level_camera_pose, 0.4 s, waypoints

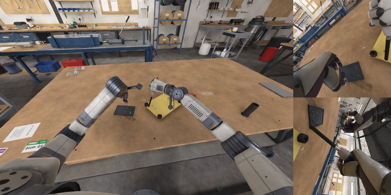R 45 393 574, -15 32 93, -98 -18 -10, 0, tips 35 64 103, 20 38 67, 5 37 67, -9 33 64, -22 31 61. L -132 445 463, 1 100 2, 17 2 -98, 8, tips 17 -31 107, 18 -63 108, 6 -44 74, -10 -41 66, -21 -40 59. Base. Head 12 42. Camera 583, 0 67 74, 100 0 0
R511598393485532593402482490000t500500500i500500500m500500500r500500500l500500500 L467611366501600502517502402008t500500500i500500500m500500500r500500500l500500500 B500500500 E500500

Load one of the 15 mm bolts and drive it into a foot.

R511606389479551584408461500000t500501499i502509490m500509491r499510489l501509486 L471616368500600504552504415009t500501500i499499500m500501500l500500499
